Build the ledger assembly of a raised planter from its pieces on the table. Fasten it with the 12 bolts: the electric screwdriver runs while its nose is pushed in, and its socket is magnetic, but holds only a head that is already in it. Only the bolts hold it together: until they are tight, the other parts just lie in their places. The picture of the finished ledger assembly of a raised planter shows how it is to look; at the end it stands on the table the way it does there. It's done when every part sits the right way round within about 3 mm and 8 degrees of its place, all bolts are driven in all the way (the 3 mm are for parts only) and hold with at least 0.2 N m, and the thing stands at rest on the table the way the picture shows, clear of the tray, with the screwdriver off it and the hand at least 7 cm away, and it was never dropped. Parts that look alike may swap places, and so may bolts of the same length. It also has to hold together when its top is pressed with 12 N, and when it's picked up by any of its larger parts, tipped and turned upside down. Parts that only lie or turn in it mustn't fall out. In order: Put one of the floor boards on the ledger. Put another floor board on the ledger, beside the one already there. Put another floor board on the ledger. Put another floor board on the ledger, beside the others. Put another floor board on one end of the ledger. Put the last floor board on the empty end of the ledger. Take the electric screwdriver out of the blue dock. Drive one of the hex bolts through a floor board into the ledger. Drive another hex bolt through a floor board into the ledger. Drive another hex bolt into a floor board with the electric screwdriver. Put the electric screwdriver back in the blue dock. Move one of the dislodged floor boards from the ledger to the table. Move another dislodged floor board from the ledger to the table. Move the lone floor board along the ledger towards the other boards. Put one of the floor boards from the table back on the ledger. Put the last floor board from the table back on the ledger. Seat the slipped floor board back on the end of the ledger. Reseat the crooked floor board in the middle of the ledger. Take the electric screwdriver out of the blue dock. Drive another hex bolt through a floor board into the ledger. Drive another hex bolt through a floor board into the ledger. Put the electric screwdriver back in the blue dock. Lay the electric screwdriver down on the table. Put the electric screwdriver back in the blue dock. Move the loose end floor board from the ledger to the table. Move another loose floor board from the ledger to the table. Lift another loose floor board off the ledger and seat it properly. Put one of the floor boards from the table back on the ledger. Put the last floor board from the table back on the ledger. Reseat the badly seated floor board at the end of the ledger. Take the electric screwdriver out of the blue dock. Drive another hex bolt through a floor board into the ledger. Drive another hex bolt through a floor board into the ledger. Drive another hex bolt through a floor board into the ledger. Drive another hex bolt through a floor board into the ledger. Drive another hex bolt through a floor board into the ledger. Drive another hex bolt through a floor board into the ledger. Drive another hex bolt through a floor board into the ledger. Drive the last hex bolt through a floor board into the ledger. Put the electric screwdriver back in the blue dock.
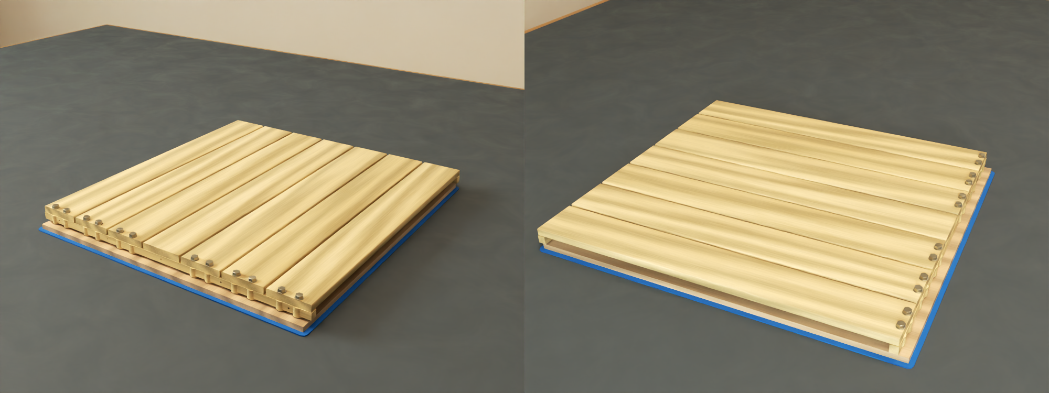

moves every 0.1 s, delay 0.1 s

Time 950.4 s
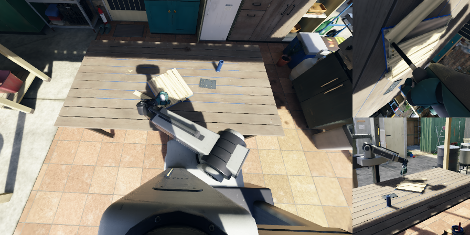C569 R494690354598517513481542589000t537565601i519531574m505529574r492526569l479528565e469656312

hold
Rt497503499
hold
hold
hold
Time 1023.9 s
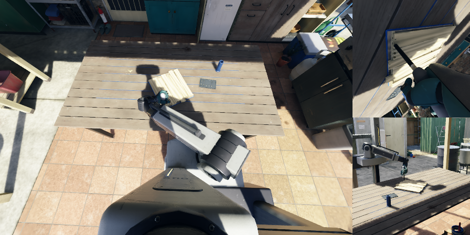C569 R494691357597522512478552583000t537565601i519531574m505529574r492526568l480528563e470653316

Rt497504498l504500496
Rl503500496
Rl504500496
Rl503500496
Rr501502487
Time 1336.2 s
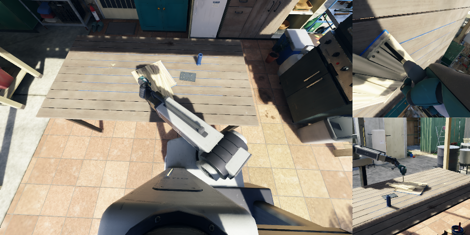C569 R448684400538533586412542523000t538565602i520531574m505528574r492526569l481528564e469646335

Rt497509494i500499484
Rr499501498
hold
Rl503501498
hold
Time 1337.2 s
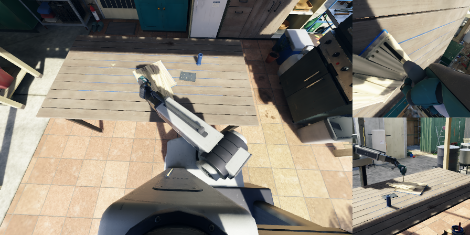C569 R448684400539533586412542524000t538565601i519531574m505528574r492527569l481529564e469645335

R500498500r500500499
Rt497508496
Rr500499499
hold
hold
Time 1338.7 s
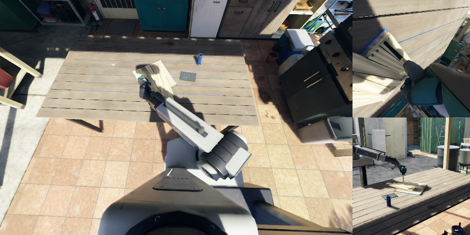C568 R448682404538531587412542523000t537565602i519531574m505528574r492526569l481529565e469643339

hold
hold
Rl503501497
hold
hold
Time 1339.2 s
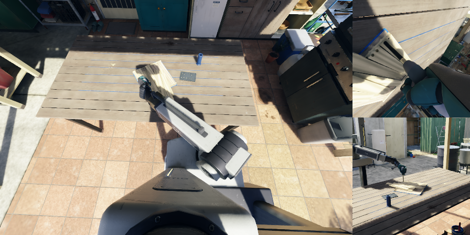C568 R448682404538531587412542523000t537565602i519531574m505528574r492526569l481529565e469643339

hold
hold
hold
hold
hold
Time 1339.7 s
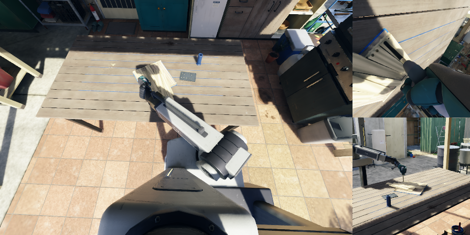C568 R448682404538531587412542523000t537565602i519531574m505528574r492526569l481529565e469643339

hold
Ri499500484
hold
hold
hold
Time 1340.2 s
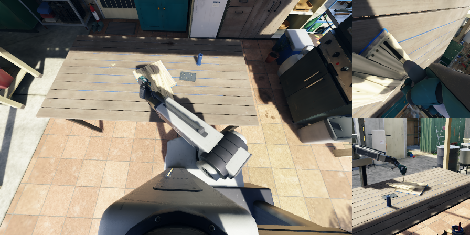C568 R448682404538531587412542523000t537565602i519532574m505528574r492526569l481529565e469643339

hold
hold
Ri500499483
hold
Rt497507496
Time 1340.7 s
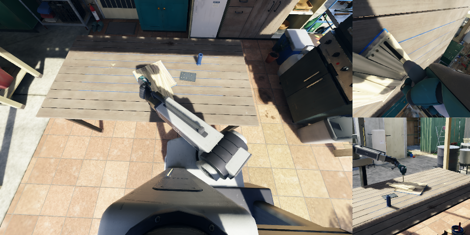C568 R448681404538531587412542523000t537565602i519532574m505528574r492526569l481529565e469643339

hold
R499499500
hold
hold
Rl502501496
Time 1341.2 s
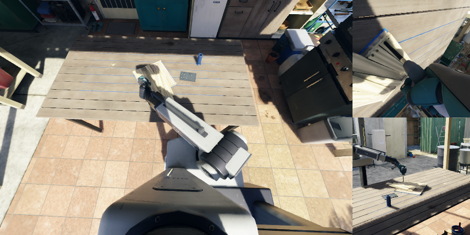C568 R448681404538531587412542523000t537565602i519532574m505528574r492526569l481529565e469643339

Ri499499483
hold
Rl503501496
hold
Rr499500499
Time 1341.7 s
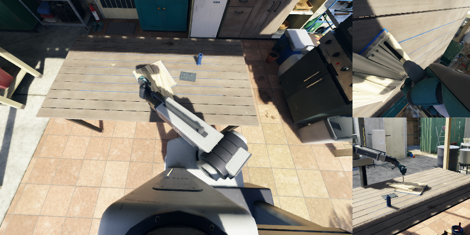C568 R448681404538532587412542523000t537565602i519532573m505528574r492526569l481529564e469643339

Ri499498483
R500501500
R500502500r500500499
R500503501
R500504501
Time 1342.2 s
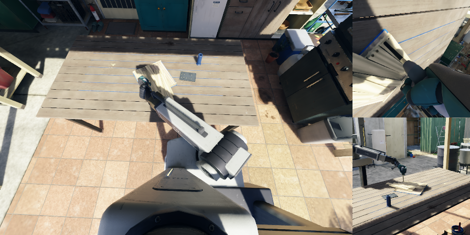C569 R448684400539532587412542524000t537565602i519532573m505528574r492526569l481529564e469645335

R500505501
hold
Rt496507496l504500497
R501503501
R500503501
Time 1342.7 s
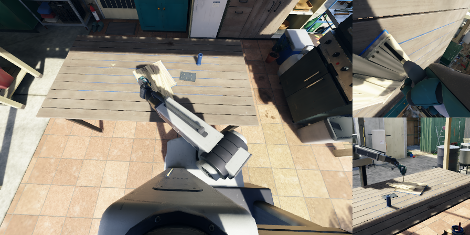C569 R448684400537533587412541522000t537565602i519532574m505528574r492526569l481529564e469646335

Ri500498483
Rt497508495
hold
hold
hold
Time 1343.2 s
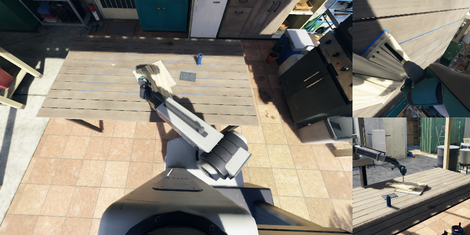C569 R448684400538533587412542523000t537565602i519531574m505528574r492526569l481529564e469646335

hold
Rt497508495
hold
R501501501
R501499501
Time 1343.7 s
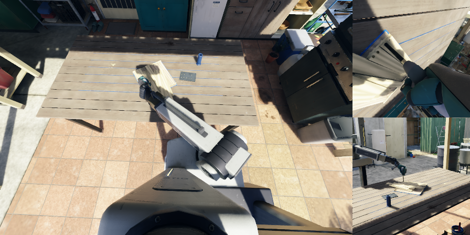C569 R448684400539533586412542523000t537565602i519531574m505528574r492526569l481529564e469646335

R501498501
R501498501
Rl503501498
Rt497508495
hold
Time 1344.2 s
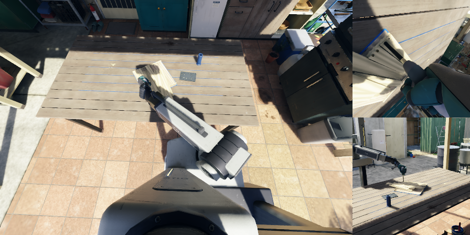C568 R448682404538532587412542523000t537565602i519531574m505528574r492526569l481529565e469643339

hold
R500500502
hold
Rt498508495
hold
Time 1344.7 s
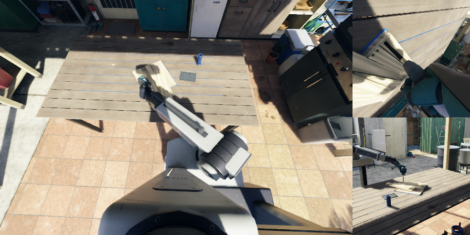C568 R448682404538532587412542523000t537565601i519531574m505528574r492526569l481529565e469643339

hold
hold
hold
Rt497509495l503501497
hold
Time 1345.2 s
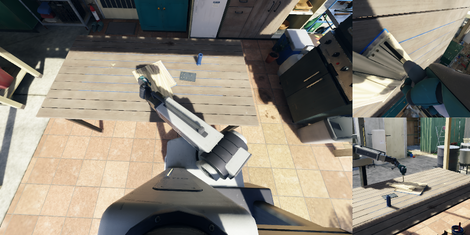C568 R448682404538532587412542523000t538565601i519531574m505528574r492526569l481529565e469643339

hold
hold
hold
Rt496508495
Ri499499482
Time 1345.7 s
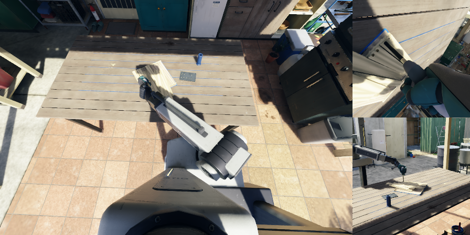C568 R448682404538532587412542523000t538566601i519531574m505528574r492526569l481529564e469644339

hold
hold
hold
hold
hold
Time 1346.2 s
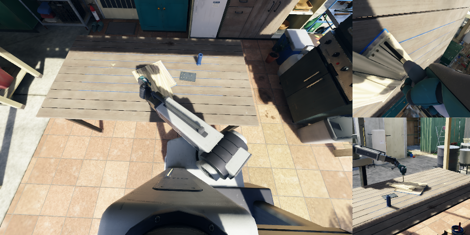C568 R448682404538532587412542523000t538566601i519532574m505528574r492526569l481529564e469644339

hold
Rl503500497
hold
hold
hold
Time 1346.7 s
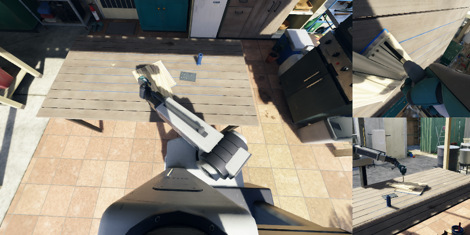C568 R448682404538532587412542523000t538566601i519532574m505528574r492526569l481529564e469643339

Rl504500497
Rt496508496
hold
Rl503501497
hold
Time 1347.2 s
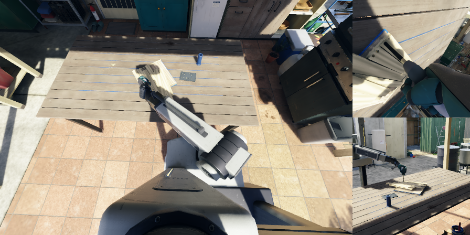C568 R448682404538532587412542523000t537565602i519532574m505528574r492526569l481528565e469643339

hold
hold
hold
hold
hold
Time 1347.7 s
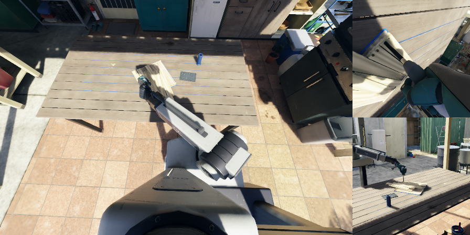C568 R448682404538532587412542524000t537565602i519532574m505528574r492526569l481529565e469644339

hold
Rt496508495
hold
hold
hold
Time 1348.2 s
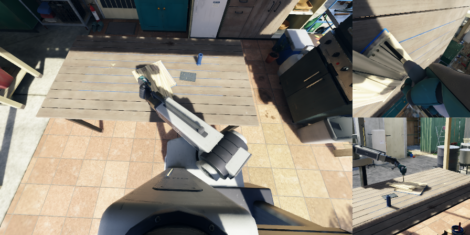C568 R448682404538532587412542524000t537566602i519532574m505528574r492526569l481529565e469644339

Rl503501496
hold
Rt497507496
R501501501
R502502501
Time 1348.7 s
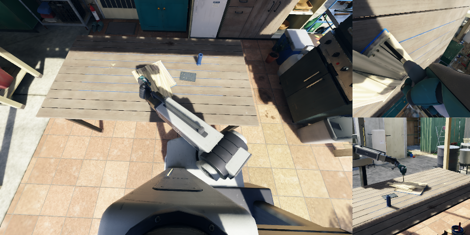C568 R448682404538532587412542524000t537565602i519532574m505528574r492526569l481529564e469644339

R502503501
R502505501
R501505501
R501504501
Ri499498481
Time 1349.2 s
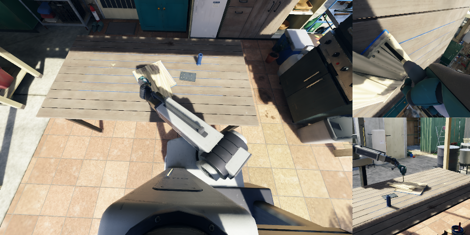C568 R448683404538532587412542523000t537565602i519532574m505528574r492526569l481529564e469644340

hold
hold
hold
Rt497508495
hold
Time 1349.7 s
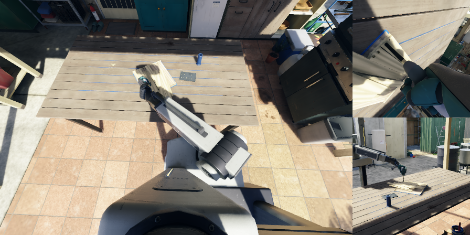C569 R448684400539532586412541524000t537565602i519531574m505528574r492526569l481529564e469646335

hold
hold
Rl503501497
hold
R502502502
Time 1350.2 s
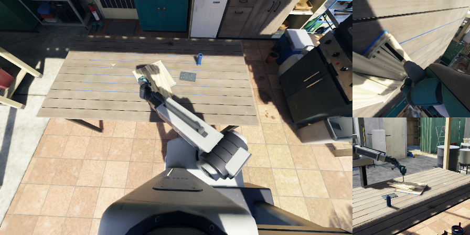C569 R448684400539532586412542524000t537565602i519531574m505528574r492526569l481529564e469646335

R502500502i500498481
R502498502
R501498501l504500497
R501499501t497508495
hold
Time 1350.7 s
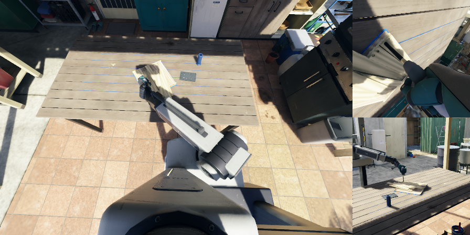C568 R448682404538532587412542524000t537565602i519531574m505528574r492526569l481529564e469643339

hold
Rl503501497
hold
hold
Ri499499481
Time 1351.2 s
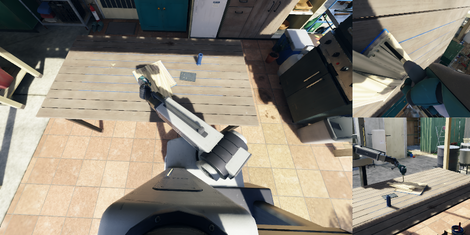C568 R448682404539531587412542524000t538565602i519531574m505528574r492526569l481529564e470644339

hold
hold
hold
hold
hold
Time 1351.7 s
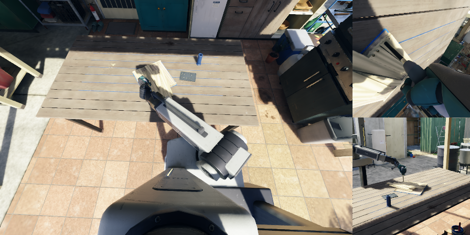C568 R448682404538531587412542524000t538565602i519531574m505528574r492526569l481529564e470644339

hold
hold
hold
hold
hold
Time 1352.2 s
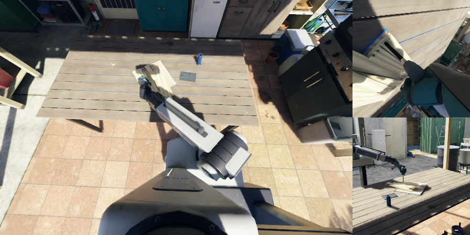C568 R448682404538531587412542523000t538565602i519531574m505528574r492526569l481529564e470644339

Ri499499481
hold
hold
Rt497509495
hold
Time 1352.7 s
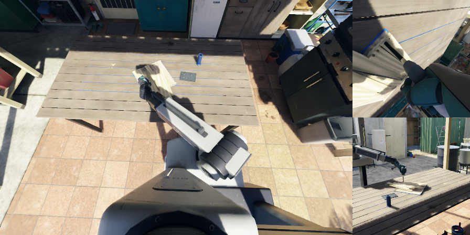C568 R448682404538531587412542523000t538565602i519531574m505528574r492526569l481529564e470644339

hold
hold
hold
hold
hold
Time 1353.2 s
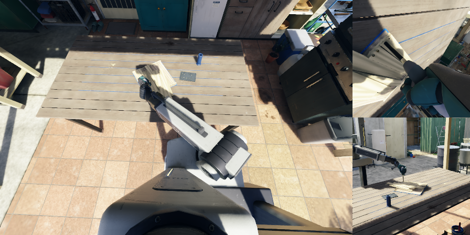C568 R448682404538531587412542523000t538565602i519532574m505528574r492526569l481529564e470644339

hold
hold
hold
hold
hold
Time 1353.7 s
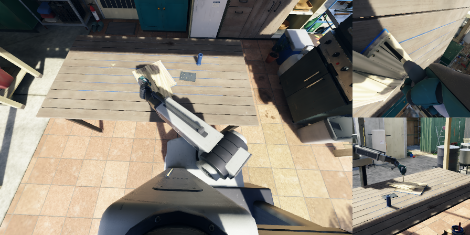C568 R448682404538531587412542523000t538565602i519532574m505528574r492526569l481529564e470644339

hold
hold
hold
hold
hold
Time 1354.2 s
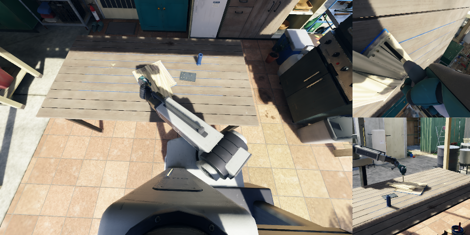C568 R448682404538531587412542523000t538565602i519531574m505528574r492526569l481529564e470644339

Rt496508495
hold
hold
hold
hold
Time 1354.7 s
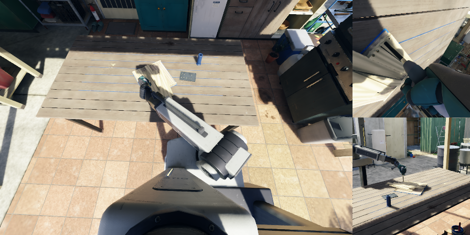C568 R448682404538531587412542523000t537565602i519532574m505528574r492526569l481529564e470644339

hold
hold
hold
hold
hold
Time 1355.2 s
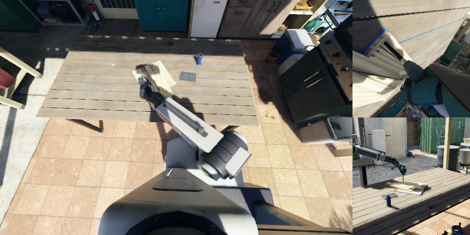C568 R448682404538531587412542523000t537565602i519532574m505528574r492526569l481529564e470644339

Ri499498481
hold
hold
hold
hold
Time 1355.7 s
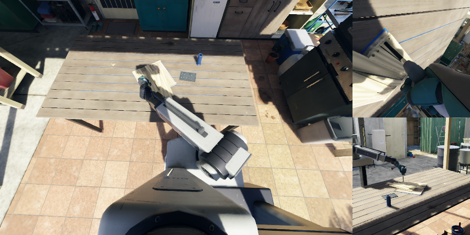C568 R448682404538531587412542523000t537565602i519531574m505528574r492526569l481529564e470644339

hold
hold
hold
hold
hold
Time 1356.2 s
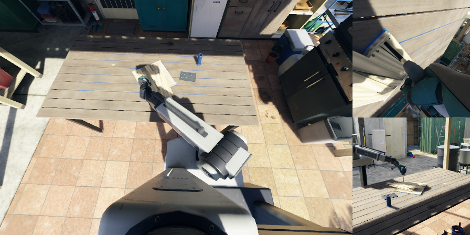C568 R448682404538531587412542523000t537565602i519531574m505528574r492526569l481529564e470644339

hold
hold
hold
hold
hold
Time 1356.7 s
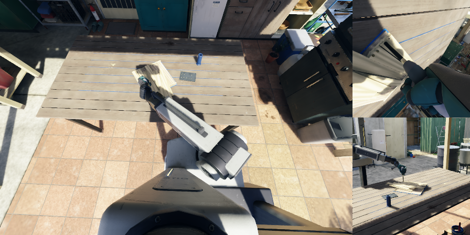C568 R448682404538531587412542523000t537565602i519531574m505528574r492526569l481529564e470644339

hold
hold
hold
hold
hold
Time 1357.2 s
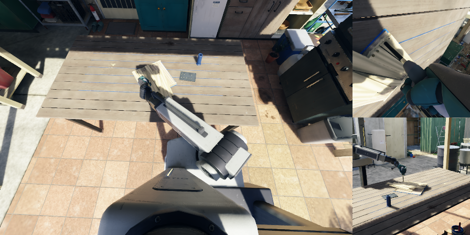C568 R448682404538531587412542523000t537565602i519531574m505528574r492526569l481529564e470644339

hold
hold
hold
hold
hold
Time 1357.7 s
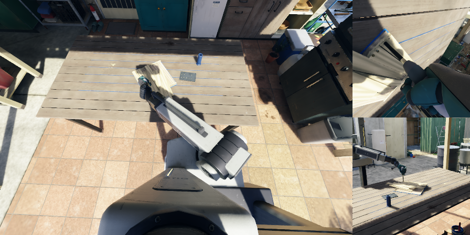C568 R448682404538531587412542523000t537565602i519531574m505528574r492526569l481529564e470644339

hold
hold
hold
hold
hold
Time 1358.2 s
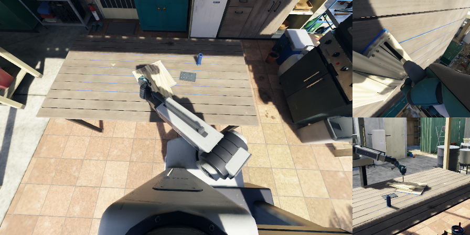C568 R448682404538531587412542523000t537565602i519531574m505528574r492526569l481529564e470644339

hold
hold
hold
hold
Ri499499481
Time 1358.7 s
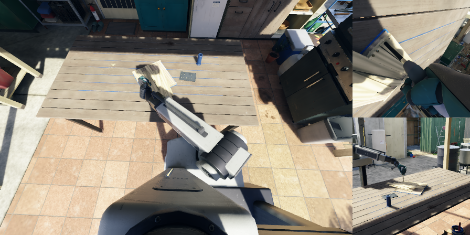C568 R448682404538531587412542523000t537565602i519531574m505528574r492526569l481529564e470644339

hold
hold
hold
hold
hold
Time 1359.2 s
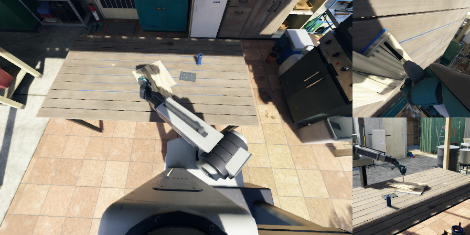C568 R448682404538531587412542523000t537565602i519531574m505528574r492526569l481529564e470644339

hold
hold
hold
hold
hold
